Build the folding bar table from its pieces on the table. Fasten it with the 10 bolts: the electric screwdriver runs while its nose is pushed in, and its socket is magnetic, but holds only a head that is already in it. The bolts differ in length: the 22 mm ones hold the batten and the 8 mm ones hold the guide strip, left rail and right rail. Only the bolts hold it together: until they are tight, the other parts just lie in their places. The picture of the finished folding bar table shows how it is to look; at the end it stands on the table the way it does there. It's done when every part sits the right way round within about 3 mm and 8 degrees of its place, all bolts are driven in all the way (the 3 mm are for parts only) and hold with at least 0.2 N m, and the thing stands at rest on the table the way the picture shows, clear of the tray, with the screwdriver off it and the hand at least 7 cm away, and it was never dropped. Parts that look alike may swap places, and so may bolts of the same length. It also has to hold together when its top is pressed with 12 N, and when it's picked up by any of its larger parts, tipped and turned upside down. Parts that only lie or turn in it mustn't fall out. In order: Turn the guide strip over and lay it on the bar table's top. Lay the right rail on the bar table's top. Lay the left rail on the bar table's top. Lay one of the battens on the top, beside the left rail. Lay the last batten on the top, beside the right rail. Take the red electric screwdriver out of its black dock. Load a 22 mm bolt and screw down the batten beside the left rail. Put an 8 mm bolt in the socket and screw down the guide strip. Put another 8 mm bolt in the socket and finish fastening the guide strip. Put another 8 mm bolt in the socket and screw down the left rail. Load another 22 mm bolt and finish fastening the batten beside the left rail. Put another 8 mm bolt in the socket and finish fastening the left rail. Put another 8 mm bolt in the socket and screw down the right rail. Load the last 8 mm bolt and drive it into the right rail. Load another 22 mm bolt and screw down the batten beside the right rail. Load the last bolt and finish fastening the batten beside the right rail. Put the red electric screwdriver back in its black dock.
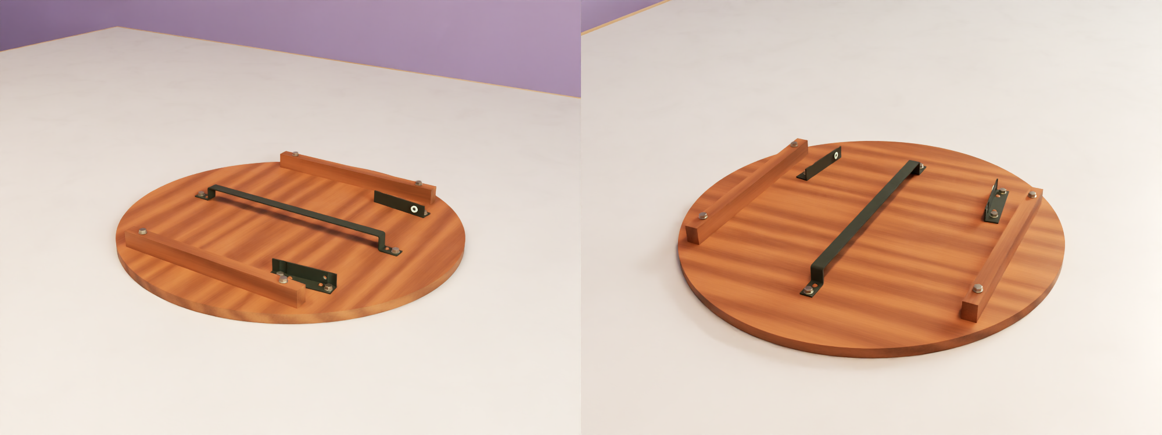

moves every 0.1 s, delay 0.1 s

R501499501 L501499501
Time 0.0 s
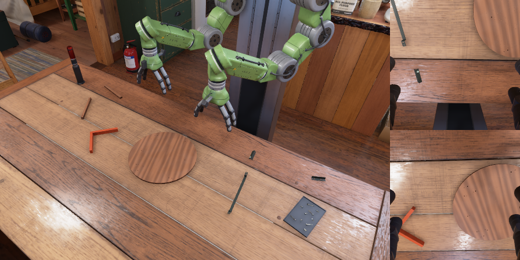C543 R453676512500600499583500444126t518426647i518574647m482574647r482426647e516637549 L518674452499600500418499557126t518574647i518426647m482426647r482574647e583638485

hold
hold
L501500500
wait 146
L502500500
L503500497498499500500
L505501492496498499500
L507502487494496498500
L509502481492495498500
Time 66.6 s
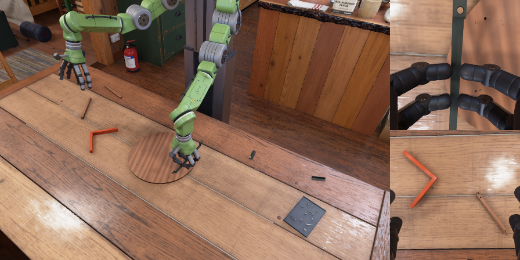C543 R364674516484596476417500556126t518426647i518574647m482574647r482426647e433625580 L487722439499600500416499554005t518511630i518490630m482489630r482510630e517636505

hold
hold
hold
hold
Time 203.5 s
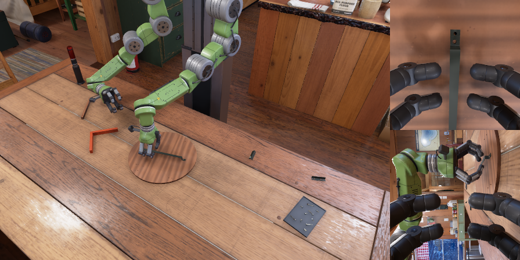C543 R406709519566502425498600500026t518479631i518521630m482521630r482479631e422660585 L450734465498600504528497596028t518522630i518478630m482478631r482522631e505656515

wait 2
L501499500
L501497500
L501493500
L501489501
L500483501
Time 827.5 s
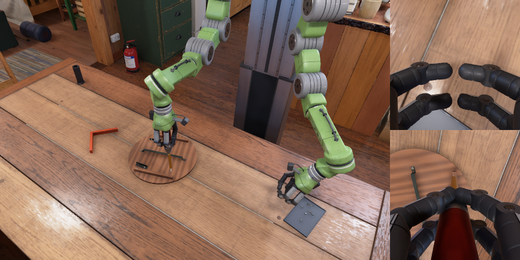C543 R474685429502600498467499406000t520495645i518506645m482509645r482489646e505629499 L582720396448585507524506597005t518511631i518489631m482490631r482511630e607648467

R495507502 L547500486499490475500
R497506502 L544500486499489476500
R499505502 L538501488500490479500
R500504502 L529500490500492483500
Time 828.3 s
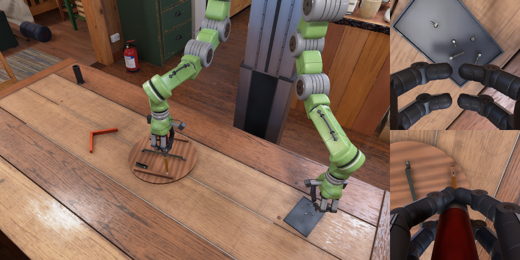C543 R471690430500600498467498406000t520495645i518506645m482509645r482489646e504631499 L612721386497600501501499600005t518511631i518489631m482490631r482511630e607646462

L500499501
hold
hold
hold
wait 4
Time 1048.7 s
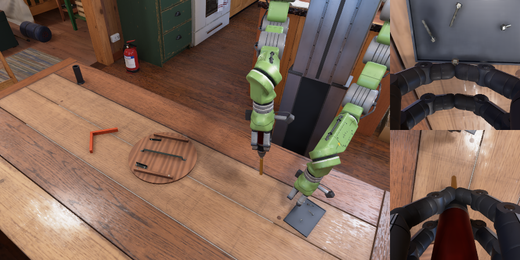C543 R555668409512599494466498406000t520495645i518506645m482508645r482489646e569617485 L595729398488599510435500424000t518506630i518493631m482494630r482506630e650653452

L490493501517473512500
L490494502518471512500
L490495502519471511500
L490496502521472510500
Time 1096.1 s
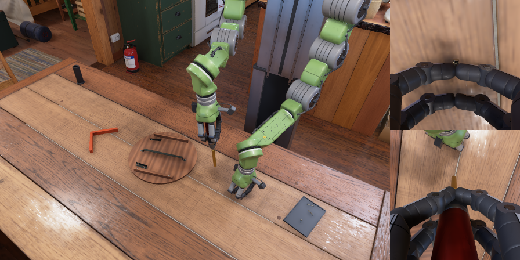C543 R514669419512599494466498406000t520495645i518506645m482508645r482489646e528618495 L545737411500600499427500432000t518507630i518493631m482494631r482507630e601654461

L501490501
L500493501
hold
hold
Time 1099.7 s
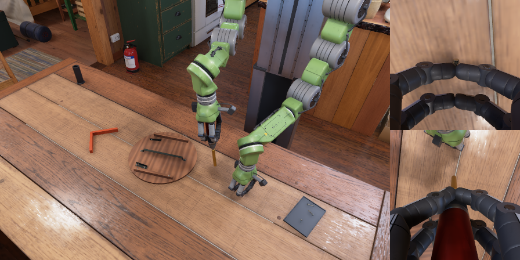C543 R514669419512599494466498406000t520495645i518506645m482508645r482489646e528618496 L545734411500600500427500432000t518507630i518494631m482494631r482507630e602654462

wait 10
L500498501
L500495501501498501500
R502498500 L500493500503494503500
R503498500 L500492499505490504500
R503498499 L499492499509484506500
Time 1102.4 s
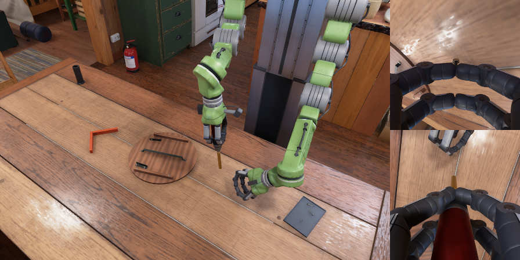C543 R519669416512599493466498406000t520495645i518506645m482508645r482489646e529617494 L541724408445575537527558423000t518507630i518494631m482494631r482507630e607651452

R504498499 L498496500523474504500
R504498499 L498496500524475503500
R504498499 L498496501525475503500
R504498499 L497496501525475504500
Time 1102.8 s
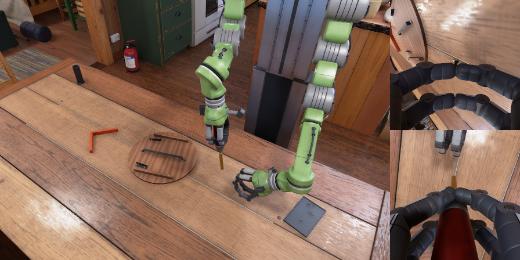C543 R521668415512599493466498406000t520495645i518506645m482508645r482489646e530617493 L540722407428559536546580461000t518507630i518494631m482494631r482507630e610651451

R503498499 L497496501526476504500
R503498499 L498495500526477504500
R504499499 L498496501526477504500
R504498499 L497496502527478504500
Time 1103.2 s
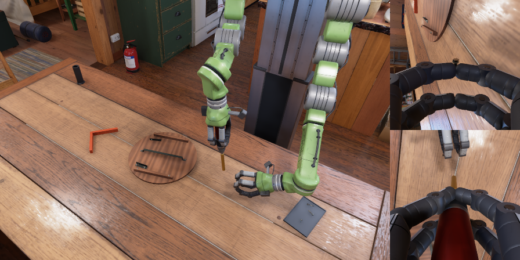C543 R522669414512599493466498406000t520495645i518506645m482508645r482489646e530617492 L538721407412541526545588516000t518507630i518494631m482494631r482507630e613653454

R504498499 L497495501527479505500
R504498499 L497495501528479506500
R504499499 L497495501528479506500
R503498499 L497496502528480506500
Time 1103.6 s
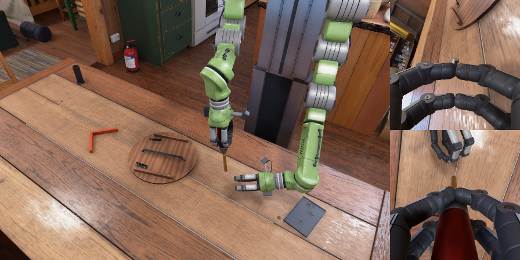C543 R524668413512599493466498406000t520495645i518506645m482508645r482489646e531617491 L537719406405527514530577556000t518507630i518494631m482494631r482507630e614654457

R503498499 L496496502528480507500
R504498499 L496496502528480508500
R504498499499500500500 L497495502528481509500
R504498499 L497494502527482509500
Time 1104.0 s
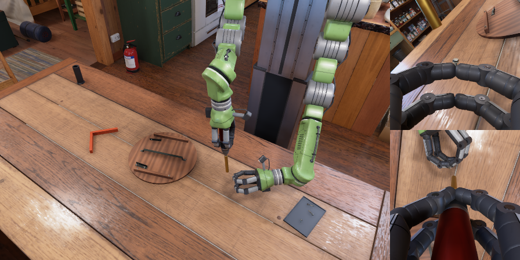C543 R525668412512599493466498406000t520495645i518506645m482508645r482489646e531616491 L535717406401516495504548588000t518507630i518494631m482494631r482507630e616655464

R504499499 L497494502525484508500
R503498500 L497493502520487507500
R502498500 L498493501515490506500
R502498500 L498494501510493504500
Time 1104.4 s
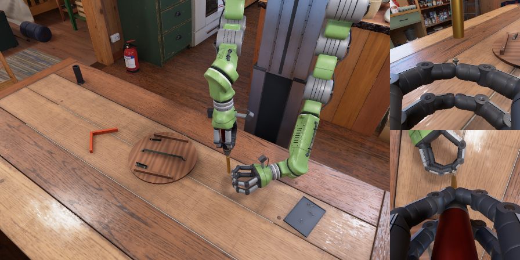C543 R526668411512599492466497406000t520495645i518506645m482508645r482489646e532616490 L534715406403510479481516597000t518507630i518494631m482494631r482507630e618656471

L499495502505496502500
L500497502502498501500
hold
hold
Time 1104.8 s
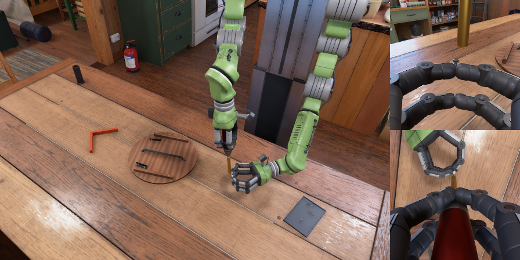C543 R527668411512599492466497406000t520495645i518506645m482508645r482489646e532616490 L534714406404509474475508597000t518507630i518494631m482494631r482507630e619655474

hold
L500499501
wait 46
Lt500497498i500503498m500504498r500496498
L499498502502500500500t500495497i500507496m500508496r500493496
L498497503504500501500t500492495i500511493m500512493r500489493
L496496504507499502500t500492494i500512492m500512492r500488492
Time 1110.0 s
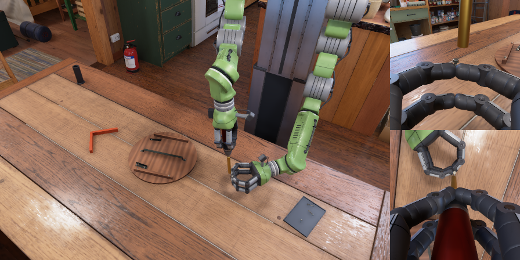C543 R527668411512599492466497406000t520495645i518506645m482508645r482489646e532616490 L533713406404509475475506597000t518506630i518494631m482495630r482506630e619655474

L495496506510499503500
L495496505510499503500
L496496504507499502500
L498496502
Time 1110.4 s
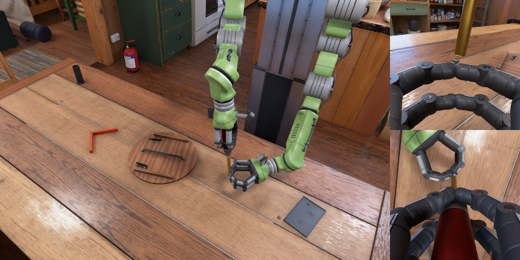C543 R527668411512599492466497406000t520495645i518506645m482508645r482489646e532616490 L531712408404509474474492596000t518506630i518494631m482495630r482506630e619655475

L500497502
L500497501
hold
L500497501
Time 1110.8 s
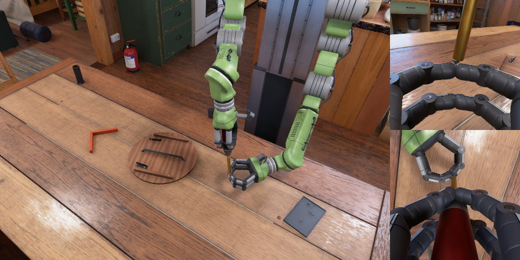C543 R527668411512599492466497406000t520495645i518506645m482508645r482489646e532616490 L531711408404509474474491596000t518506630i518494631m482495630r482506630e619654476

Le498497497
L500497501
hold
hold
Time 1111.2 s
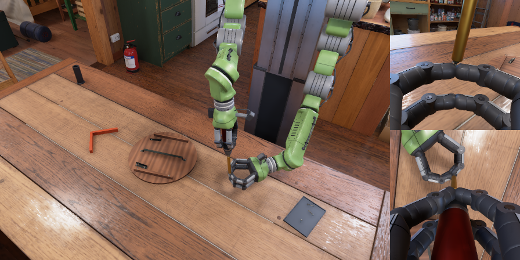C543 R527668411512599492466497406000t520495645i518506645m482508645r482489646e532616490 L531710408404509474474491596000t518506630i518494631m482495630r482506630e619653476

L500498502
hold
L500498502
L499498502
hold
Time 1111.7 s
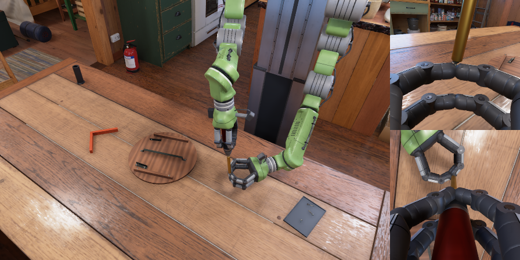C543 R527668411512599492466497406000t520495645i518506645m482508645r482489646e532616490 L531710409404509474474491596000t518506630i518494631m482495630r482506630e619653476

L500499502499500500500
L500499501498500500500
L500499500495501499500
L500498499491501498500
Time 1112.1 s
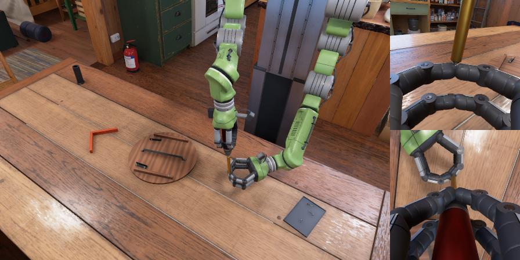C543 R527668411512599492466497406000t520495645i518506645m482508645r482489646e532616490 L531710409404508474474493596000t518506630i518494631m482495630r482506630e619654476

L501498498490501497500
L501498498490501497500
L501499499493501498500
hold
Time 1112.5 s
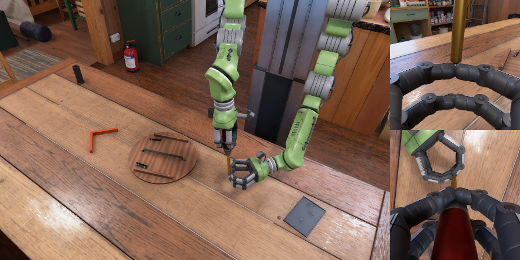C543 R527668411512599493466497406000t520495645i518506645m482508645r482489646e532616490 L531710408404508475475508597000t518506630i518494631m482495630r482506630e619654476

hold
L500499501
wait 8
R501499501499494500500
R501499501498481501500
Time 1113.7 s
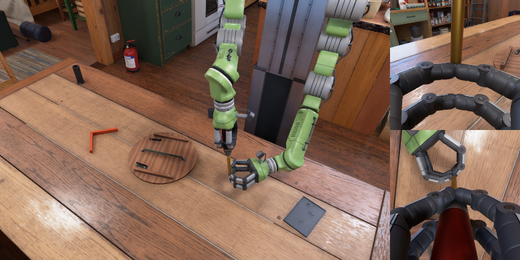C543 R527668411512599492467497406000t520495645i518506645m482508645r482489646e532616490 L531710407404509475475508597000t518506630i518494631m482495630r482506630e619654476

R500498502496469502500
R500498502495463502500e499510497
R500499501496466502500 Le499500499
R501499501497473501500
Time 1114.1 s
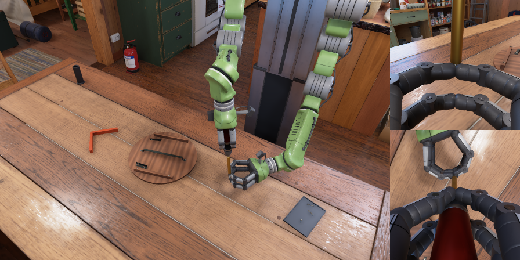C543 R527668411513599492503492400000t520495645i518506645m482508645r482489646e532618490 L531710407404509475475508597000t518506630i518494631m482495630r482506630e619654476

R501497501498490500500
R500499502502514499500
R500499501504534498500 Li499512493
R500499501506546497500 Li499512493
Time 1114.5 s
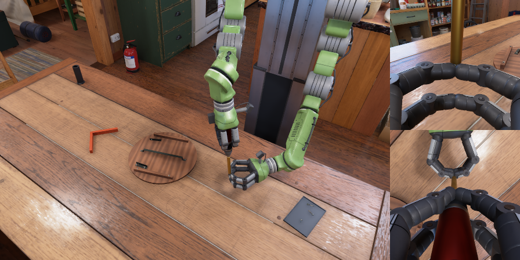C543 R527668411513599493511491401000t520495645i518506645m482508645r482489646e532618489 L531710407404509475475508597000t518506630i518494631m482495630r482506630e619654476

R500499502506551497500
R500499502506552497500 Li499512492r500488493
R500499502506549497500e500494501
R500499502506544497500 Li499513492
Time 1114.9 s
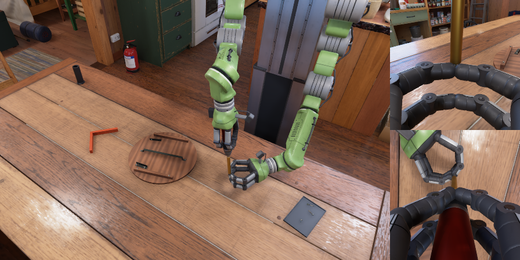C543 R527668411512599492450499413000t520495645i518506645m482508645r482489646e532615490 L531710407404509475475508597000t518506630i518494631m482495630r482506630e619654476

R500498502504530498500 Li499513492
R500498502501508500500 Li499513492
R500499502498487501500 Li499513491
R500499501496471502500 Li499513491
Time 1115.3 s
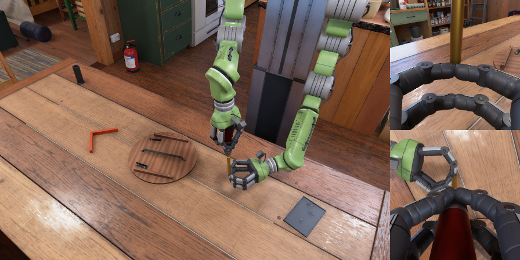C543 R527668410512599493420505441000t520495645i518506645m482508645r482489646e532613490 L531710407404509475475508597000t518506630i518493631m482495630r482506630e619654476

R500499501495464502500 Lt501492495i499513491
R500498501495463502500 Li499513491
R500499501497471501500 Li499513491
R501499501498485501500 Li499513491
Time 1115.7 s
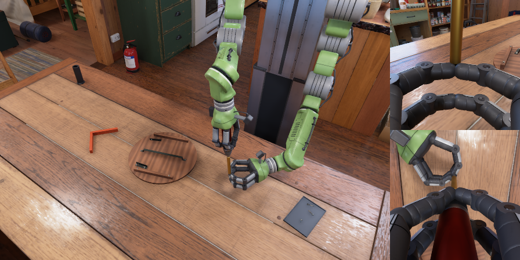C543 R527668411512599492454499411000t520495645i518506645m482508645r482489646e532615490 L531710407404509475475508597000t519506630i518494631m482495630r482506630e619654476

hold
R501499502500500500500
R500499502 L500499501
hold
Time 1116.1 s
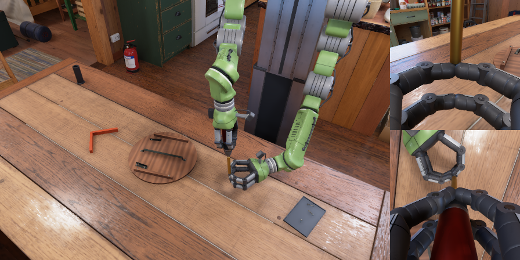C543 R527668411512599492466497406000t520495645i518506645m482508645r482489646e532616490 L531710407404509475475508597000t519506630i518494631m482495630r482506630e619654476

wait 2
Lt499492495
hold
Lt500494496i500511493m500509495r500490495
Lt500495496i500509494m500508496r500492496
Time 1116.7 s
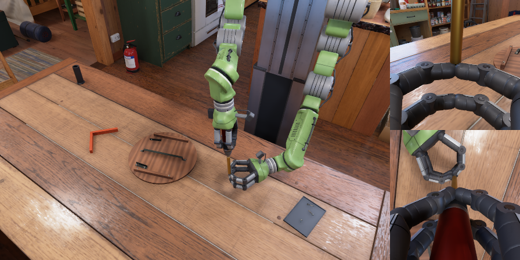C543 R527668411512599492466497406000t520495645i518506645m482508645r482489646e532616490 L531710407404509475475508597000t518506631i518494631m482495630r482506630e619654475

Lt500496497i500508495m500507496r500493497
Li500507496m500506497r500494497
L500500501i500506496
L500501501t500497498m500505497r500495498
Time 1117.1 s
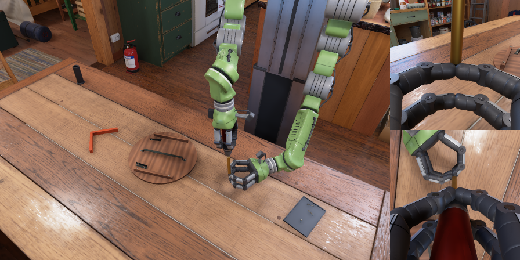C543 R527668411512599492466497406000t520495645i518506645m482508645r482489646e532616490 L531710407404509475475508597000t518506631i518494631m482495630r482506630e619654475

L501502501
L501504501i500505497
L501506501m500505497
R500497501 L501507502m500504497r500496497
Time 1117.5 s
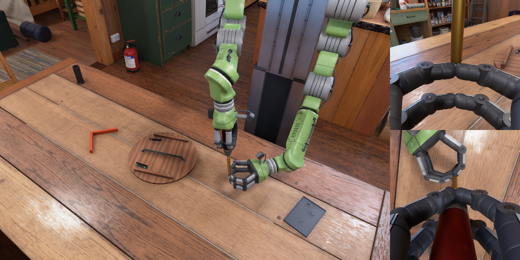C543 R527669411512599492466497406000t520495645i518506645m482508645r482489646e532616490 L531711407404508475475509597000t518507631i518494631m482495631r482506631e619654475

L501505501
L501504501t500498499r500495498
hold
L501500501m500505498
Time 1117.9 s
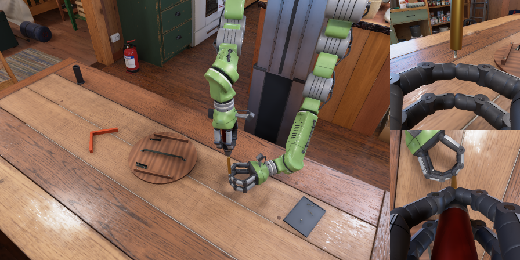C543 R527668411512599492466497406000t520495645i518506645m482508645r482489646e532616490 L532714407404509475475508597000t518506630i518495630m482494630r482506630e618655473

L501500502
hold
hold
hold
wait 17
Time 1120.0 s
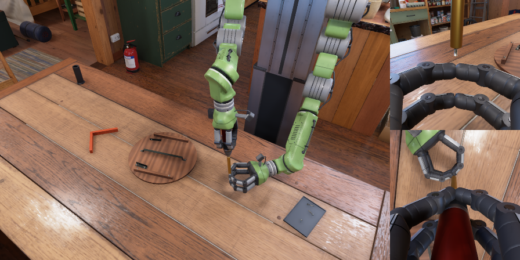C543 R527668411512599492466497406000t520495645i518506645m482508645r482489646e532616490 L532714407404509475475508597000t518506630i518495630m482494631r482506631e618655473

hold
hold
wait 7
R499498503 L501499500m500505497r500496497
R496499506500499500500 L503499499498502498500t500500499i500501499m500502498r500498498
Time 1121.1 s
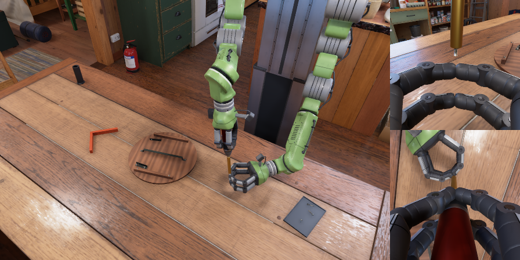C543 R527668411512599492466497406000t520495645i518506645m482508645r482489646e532616490 L532714407404509475475508597000t518506630i518495630m482494631r482506631e618655473

R491501510500498501500 L506499497497504496500t500503500i500497500m500498499r500502499
R484503517500497501500 L512500494495507493500t500505501i500495500m500495500r500504500
R478504524500497501500 L517500490493510490500t500504501m500496500
R471506531500496501500e493513521 L522500486490514486500
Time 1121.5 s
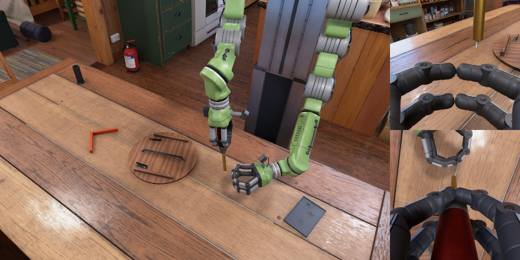C543 R522670416512599493469497405000t520495645i518506645m482508645r482489646e531617493 L535715405403514481483515597002t518509631i518492630m482491630r482509630e618654472

R465508536500495502500 L526500484488516483500
R462509539500494502500 L528501483487518482500
R461509540500493502500 L529501482487518481500
R461509539501494503500 L529501481487518481500
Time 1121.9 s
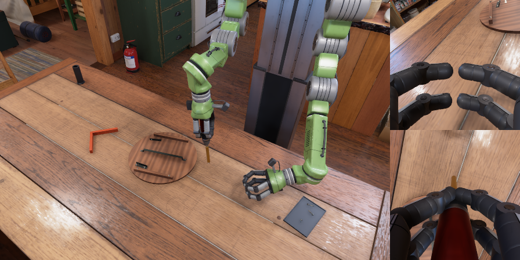C543 R507673430510599493476495403000t520495645i518506645m482508645r482489646e528622503 L546715399406534499511532594005t518511631i518490630m482490631r482510631e618651465

R460510539501494503500 L529501481487519481500
R460510539501494502500 L529500481487519480500
R461510539500494502500 L529501482487518480500
R461509540500494503500 L529501483487519481500
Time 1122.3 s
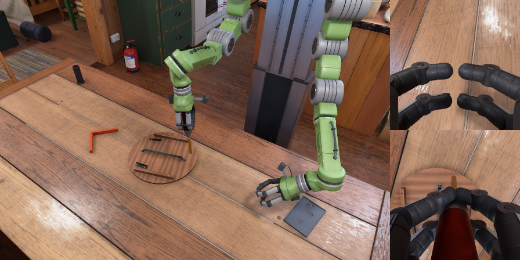C543 R488679448507600494486495401000t520495645i518506645m482508645r482489646e525627514 L560717391423562514547542578005t518511631i518490630m482490631r482510631e618647453

R461509540500494503500 L528500483487519481500
R461510540501494503500e493513510 L528500483487519481500
R461511540501494503500 L528501483487518481500e495491486
R462510539501494503500 L528501484487518481500
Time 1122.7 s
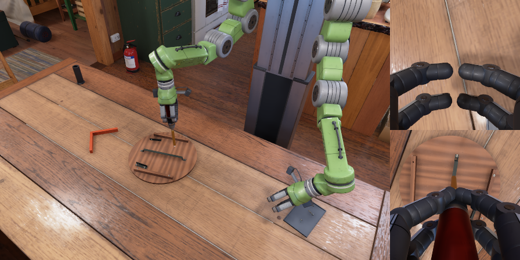C543 R474683462504600494494495400000t520495645i518506645m482508645r482489646e524630518 L571718384442580518572539557005t518511631i518490630m482490631r482510631e617645448

R461508539500494503500 L528500483487519481500
R462510540500494502500 L528502484487519480500
R463509538500494502500 L527501484486518481500
R467510533501495503500 L526500485487518482500
